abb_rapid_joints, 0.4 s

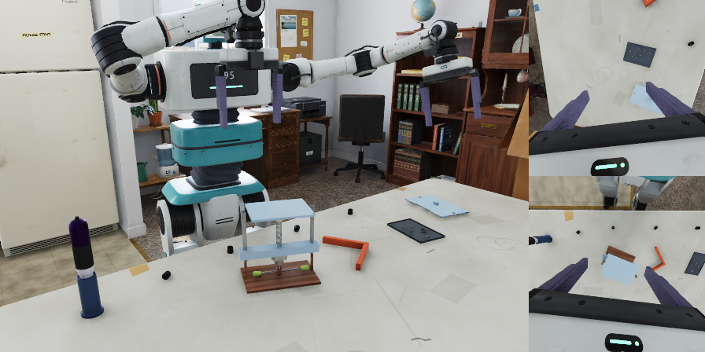R joints 106 16 -74 99 -71 107 -93, 372 -25 386, 0 0 -100, 0 100 0, 128. L joints -4 95 21 80 -84 92 -78, 422 607 343, 28 -2 -96, -90 -35 -25, 128. Torso joints 402. Base. Camera 1258 -416 542, -86 41 -29, 44 90 -2
T_ROB_R: MoveAbsJ [105.5,16.2,-74.3,98.8,-71.4,106.8,-92.6], vmax, fine, tool0;
T_ROB_R: g_MoveTo 128.0;
T_ROB_L: MoveAbsJ [-4.3,95.2,21.4,79.7,-84.2,92.0,-77.6], vmax, fine, tool0;
T_ROB_L: g_MoveTo 128.0;
Set_torso [401.6];
Set_base [0.0,0.0,0.0];

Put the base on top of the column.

T_ROB_R: MoveAbsJ [105.6,16.2,-74.3,98.8,-71.4,106.8,-92.6], vmax, fine, tool0;
T_ROB_L: MoveAbsJ [-4.9,79.6,19.2,66.4,-103.4,92.3,-50.3], vmax, fine, tool0;
Set_base [-0.1,0.0,0.0];
